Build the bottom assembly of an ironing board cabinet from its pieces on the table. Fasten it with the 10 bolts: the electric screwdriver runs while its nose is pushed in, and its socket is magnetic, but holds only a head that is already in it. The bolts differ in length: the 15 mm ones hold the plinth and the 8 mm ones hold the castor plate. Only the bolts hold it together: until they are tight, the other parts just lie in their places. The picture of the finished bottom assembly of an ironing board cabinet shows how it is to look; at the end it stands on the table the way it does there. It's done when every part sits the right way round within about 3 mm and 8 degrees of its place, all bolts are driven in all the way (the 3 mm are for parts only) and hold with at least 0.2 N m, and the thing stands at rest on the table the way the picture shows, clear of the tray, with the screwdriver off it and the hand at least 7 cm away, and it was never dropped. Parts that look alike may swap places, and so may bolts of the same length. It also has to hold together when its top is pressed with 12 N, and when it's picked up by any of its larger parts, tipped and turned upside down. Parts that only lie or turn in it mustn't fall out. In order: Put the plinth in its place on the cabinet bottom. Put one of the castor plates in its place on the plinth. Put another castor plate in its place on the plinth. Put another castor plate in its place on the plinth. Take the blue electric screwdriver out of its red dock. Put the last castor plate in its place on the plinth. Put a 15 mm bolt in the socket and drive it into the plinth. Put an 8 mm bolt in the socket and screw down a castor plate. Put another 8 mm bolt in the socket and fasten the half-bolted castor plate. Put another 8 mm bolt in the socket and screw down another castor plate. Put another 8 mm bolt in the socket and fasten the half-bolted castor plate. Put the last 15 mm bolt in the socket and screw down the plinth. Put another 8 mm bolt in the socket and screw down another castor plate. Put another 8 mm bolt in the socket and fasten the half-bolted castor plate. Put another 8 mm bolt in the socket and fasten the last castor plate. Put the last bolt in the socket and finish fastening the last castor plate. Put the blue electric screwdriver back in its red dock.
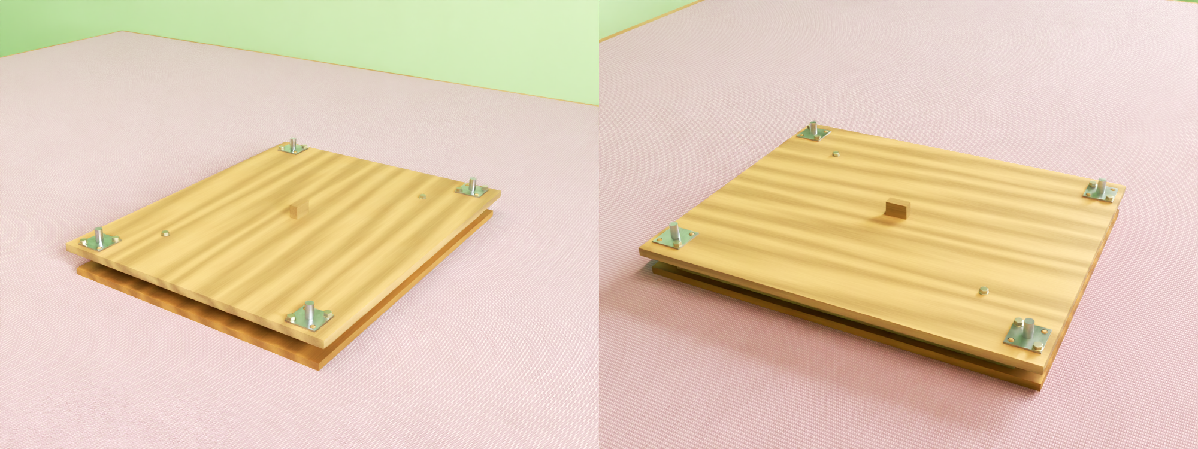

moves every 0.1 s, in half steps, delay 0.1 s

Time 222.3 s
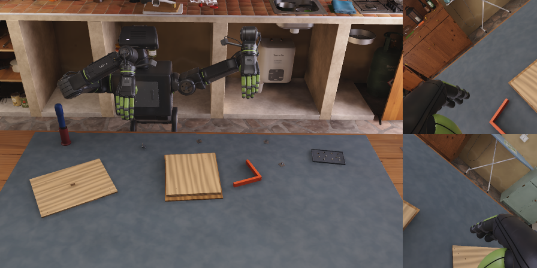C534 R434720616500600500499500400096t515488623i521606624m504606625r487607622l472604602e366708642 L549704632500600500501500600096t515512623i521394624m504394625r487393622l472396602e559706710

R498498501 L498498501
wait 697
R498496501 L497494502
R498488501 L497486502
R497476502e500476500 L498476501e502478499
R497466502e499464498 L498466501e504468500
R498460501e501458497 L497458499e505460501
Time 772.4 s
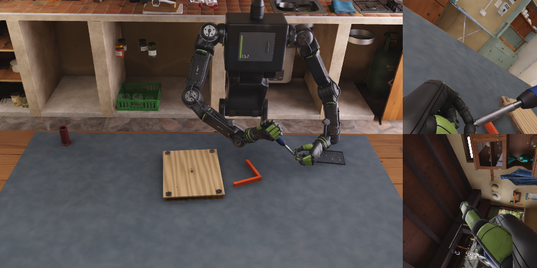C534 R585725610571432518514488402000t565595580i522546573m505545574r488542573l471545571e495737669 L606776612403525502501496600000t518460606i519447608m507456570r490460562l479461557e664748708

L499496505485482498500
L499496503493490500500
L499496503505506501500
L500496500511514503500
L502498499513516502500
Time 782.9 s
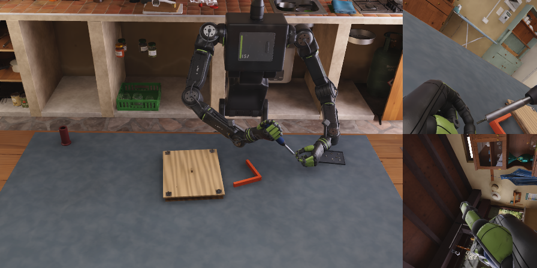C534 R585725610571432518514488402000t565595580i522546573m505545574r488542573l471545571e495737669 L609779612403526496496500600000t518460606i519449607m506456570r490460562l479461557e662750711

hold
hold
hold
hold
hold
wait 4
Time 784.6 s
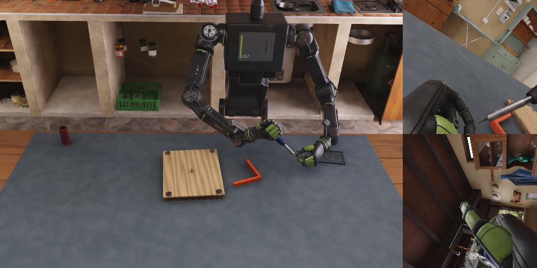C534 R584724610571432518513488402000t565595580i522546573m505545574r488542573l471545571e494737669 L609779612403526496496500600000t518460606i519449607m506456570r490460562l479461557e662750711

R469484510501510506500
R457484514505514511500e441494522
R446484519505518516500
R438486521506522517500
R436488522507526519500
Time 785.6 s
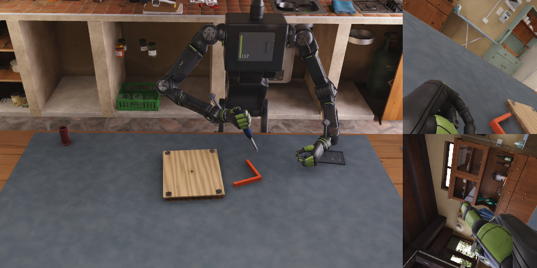C534 R557720616588456481478498403000t565595580i522546573m505545574r488542573l471545571e465736693 L609779612403526496496500600000t518460606i519449607m506456570r490460562l479461557e662750711

R437498513506528522500
R438500510507528524500 L497498502t500501500i500498500m500500502r500500501l500500501
R438502505507528524500i500500496 L488494503501500497500t500503500i499495500r500500502l500500502
R437506504506528522500 L473486505502502496500t500503501i499494501m500500502
R437512501506528522500 L458474507503506493500m500500502r500500502l500500502
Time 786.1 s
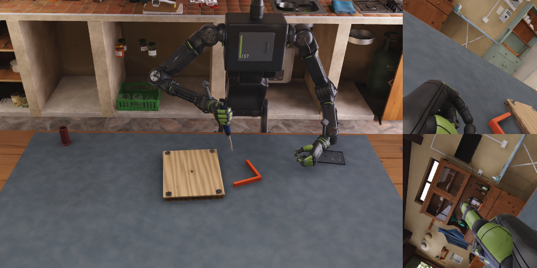C534 R538722618586479453452497412000t565595580i522546573m505545574r488542573l471545571e453730709 L606778612404527497497499600000t518462606i519444608m506456572r490460564l479461558e663749711

R439518500508526521500 L440462509504508491500i500498500m500500502r500500502e531478481
R446524500507524519500 L426454510505508490500m500500502
R458528500505520516500 L418450512507510489500
R471530499505514511500 L421452513504510488500
R484528500502508508500 L433456513504508491500
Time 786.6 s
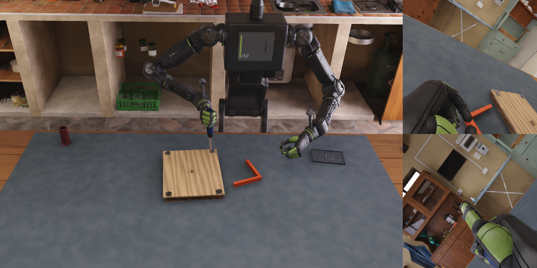C534 R525730616577494436436493423000t565595580i522546573m505545574r488542573l471545571e448724713 L586767615407537506505495600000t518463607i519442608m506456574r490460566l478461559e671742702

R494520501502504503500 L450466510505506492500
R499512503501502502500 L468478505504504495500
R501504502 L482486504
R501500502
hold
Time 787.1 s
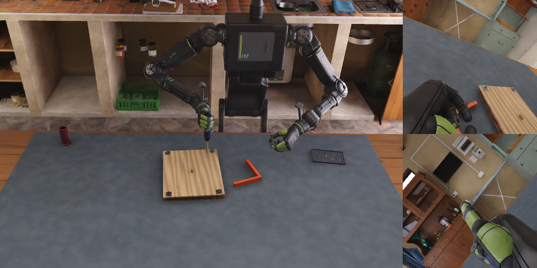C534 R523734616576496435435492425000t565595580i522546573m505545574r488542573l471545571e449725714 L578762617409540510508492599000t518463607i519442608m506456574r490460566l478461559e670741697

hold
hold
R501496502501500502500
hold
hold
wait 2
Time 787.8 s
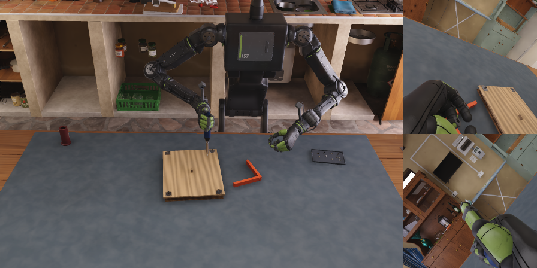C534 R524734616576496435435492425000t565595580i522546573m505545574r488542573l471545571e449725714 L578762617409540510508492599000t518463607i519442608m506456574r490460566l478461559e670741697

hold
hold
hold
hold
hold
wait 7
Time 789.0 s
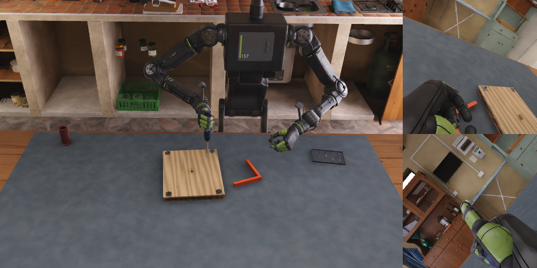C534 R524734616576496435435492425000t565595580i522546573m505545574r488542573l471545571e449725714 L578762617409540510508492599000t518463607i519442608m506456574r490460566l478461559e670741697

hold
hold
hold
hold
hold
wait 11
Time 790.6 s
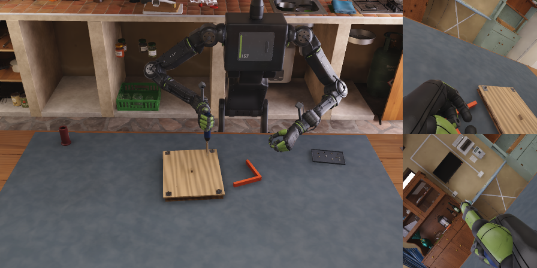C534 R524734616576496435435492425000t565595580i522546573m505545574r488542573l471545571e449725714 L578762617409540510508492599000t518463607i519442608m506456574r490460566l478461559e670741697

hold
hold
hold
hold
hold
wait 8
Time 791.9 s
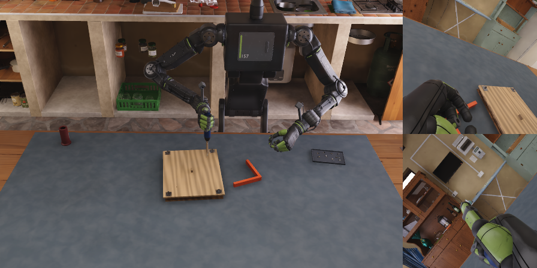C534 R524734616576496435435492425000t565595580i522546573m505545574r488542573l471545571e449725714 L578762617409540510508492599000t518463607i519442608m506456574r490460566l478461559e670741697

hold
hold
hold
hold
hold
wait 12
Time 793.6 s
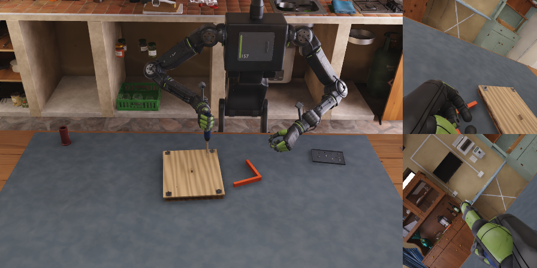C534 R524734616576496435435492425000t565595580i522546573m505545574r488542573l471545571e449725714 L578762617409540510508492599000t518463607i519442608m506456574r490460566l478461559e670741697

hold
hold
hold
hold
hold
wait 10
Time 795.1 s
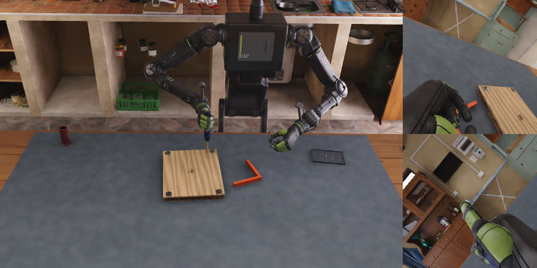C534 R524734616576496435435492425000t565595580i522546573m505545574r488542573l471545571e449725714 L578762617409540510508492599000t518463607i519442608m506456574r490460566l478461559e670741697

hold
hold
hold
hold
hold
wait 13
